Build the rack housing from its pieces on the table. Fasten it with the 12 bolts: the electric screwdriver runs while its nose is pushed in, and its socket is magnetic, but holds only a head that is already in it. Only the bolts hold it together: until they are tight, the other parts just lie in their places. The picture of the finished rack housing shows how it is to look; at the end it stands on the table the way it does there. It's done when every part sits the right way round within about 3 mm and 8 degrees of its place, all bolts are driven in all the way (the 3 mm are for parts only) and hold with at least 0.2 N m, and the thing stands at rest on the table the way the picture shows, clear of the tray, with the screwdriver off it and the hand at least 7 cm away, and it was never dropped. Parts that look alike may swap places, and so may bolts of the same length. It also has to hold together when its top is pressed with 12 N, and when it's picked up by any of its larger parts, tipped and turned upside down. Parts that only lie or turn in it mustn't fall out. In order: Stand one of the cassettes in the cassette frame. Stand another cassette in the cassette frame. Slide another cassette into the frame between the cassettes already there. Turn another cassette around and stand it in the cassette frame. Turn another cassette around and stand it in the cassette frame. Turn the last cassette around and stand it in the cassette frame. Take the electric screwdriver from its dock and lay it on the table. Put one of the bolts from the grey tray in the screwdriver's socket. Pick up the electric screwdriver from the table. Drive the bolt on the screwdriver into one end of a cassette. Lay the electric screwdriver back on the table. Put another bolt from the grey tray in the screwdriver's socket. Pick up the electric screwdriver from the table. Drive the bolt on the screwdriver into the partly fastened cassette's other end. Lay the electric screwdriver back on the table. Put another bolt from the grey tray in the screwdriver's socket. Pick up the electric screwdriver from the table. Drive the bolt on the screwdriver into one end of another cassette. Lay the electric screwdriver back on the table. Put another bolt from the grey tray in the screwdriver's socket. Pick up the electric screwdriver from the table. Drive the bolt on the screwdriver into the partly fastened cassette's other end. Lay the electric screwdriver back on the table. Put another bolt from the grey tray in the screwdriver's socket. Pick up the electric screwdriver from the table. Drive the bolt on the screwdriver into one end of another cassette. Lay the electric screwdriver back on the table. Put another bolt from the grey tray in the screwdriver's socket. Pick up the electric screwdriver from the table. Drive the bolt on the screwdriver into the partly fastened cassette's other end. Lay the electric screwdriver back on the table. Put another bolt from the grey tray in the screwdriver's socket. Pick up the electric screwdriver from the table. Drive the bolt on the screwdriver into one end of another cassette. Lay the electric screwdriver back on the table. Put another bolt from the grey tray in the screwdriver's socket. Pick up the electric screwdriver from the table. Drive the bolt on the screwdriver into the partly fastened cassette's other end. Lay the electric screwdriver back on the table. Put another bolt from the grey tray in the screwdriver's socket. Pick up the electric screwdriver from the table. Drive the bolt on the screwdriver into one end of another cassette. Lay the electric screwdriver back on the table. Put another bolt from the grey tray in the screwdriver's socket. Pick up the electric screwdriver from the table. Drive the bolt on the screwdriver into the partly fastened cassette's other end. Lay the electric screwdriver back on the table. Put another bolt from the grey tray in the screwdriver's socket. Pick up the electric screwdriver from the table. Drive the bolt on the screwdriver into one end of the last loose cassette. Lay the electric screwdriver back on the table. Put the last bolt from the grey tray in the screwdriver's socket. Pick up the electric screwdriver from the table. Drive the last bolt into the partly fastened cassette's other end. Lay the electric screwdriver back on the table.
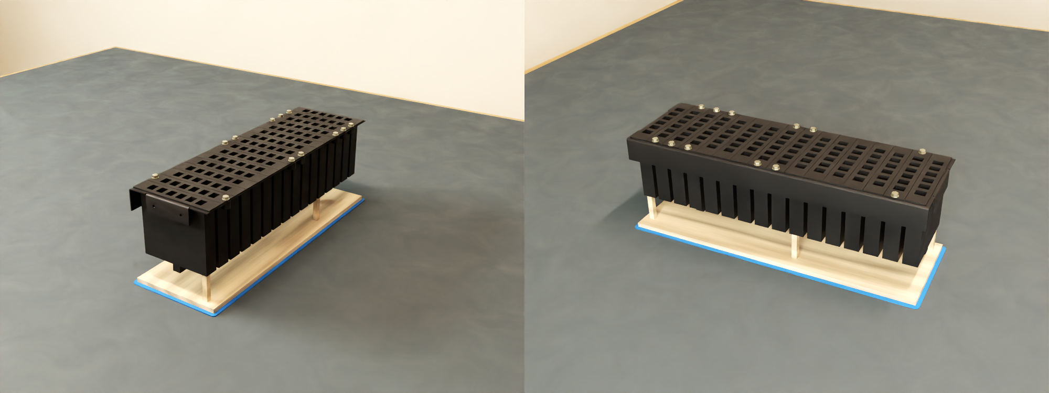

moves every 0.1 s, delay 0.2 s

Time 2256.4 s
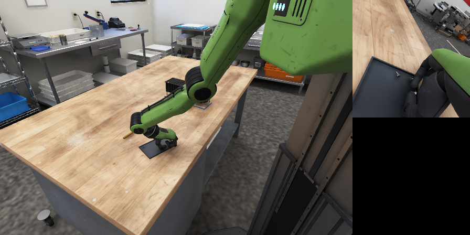C533 R489652423509600505590490541003t518534606i518561607m506543574r490540566e518562397

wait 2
R502501498t500498502
Rt500503501i500496500
hold
Rt499503501i500495500
Ri501495500
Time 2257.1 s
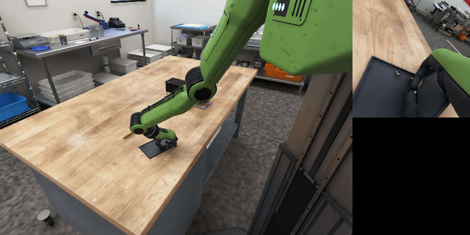C533 R489652423508600505590490541002t518535605i518560608m506543574r490540566e518562397

Ri501495500
Rt500501501i501495500
Rt500501501i500497500
Rt500503501
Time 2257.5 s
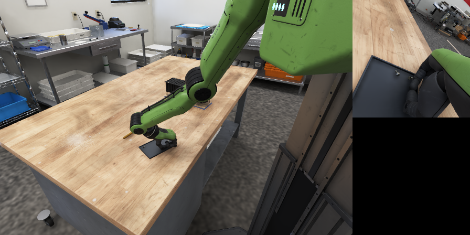C533 R489652423509600505590490541000t518538606i519554608m506543574r490540566e518562397

Rt500500499i500499499
Rt501502498i501497498m500500497r500500497
hold
Rt500503499i500496498m500500497r500500497
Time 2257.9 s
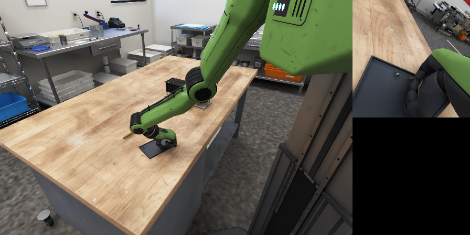C533 R489652423509600505590490541000t517539606i519552608m506543574r490540566e518562397

Rm500500497r500500497
Rm500500497
R501498501m500500497r500500497
R500496502500499500500m500500497r500500497
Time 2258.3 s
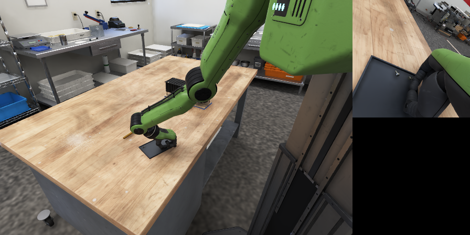C533 R489652423509600505590490541000t518539605i519552607m507544570r490540562e518562397

R500492502500498500500m500500497
R500490500500497500500m500500497r500501498
R501490498m500501498
R502492496500499500500r500502499
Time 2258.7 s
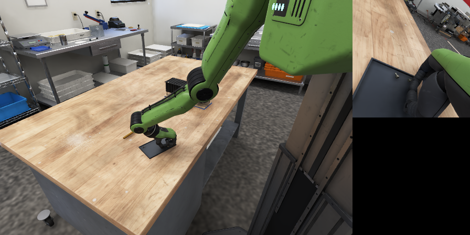C533 R489650423509599505590490543000t518539606i519551608m507544566r490541559e520563397

R504493494500499500500
R504494493
R504494493
R503495494
